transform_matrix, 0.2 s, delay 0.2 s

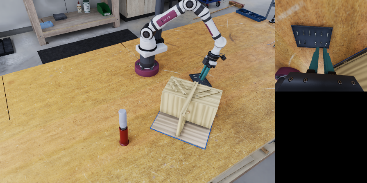R 310 213 60, -6 -24 -97, 94 -34 2, 13. Camera 1007 -669 880, -64 38 -67, 50 86 1
matrix: 0.334 0.941 -0.061 0.310 0.910 -0.338 -0.241 0.213 -0.247 0.025 -0.969 0.060; gripper: 0.013

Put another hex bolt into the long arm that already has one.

matrix: 0.319 0.944 -0.090 0.310 0.908 -0.331 -0.257 0.214 -0.272 0.000 -0.962 0.026
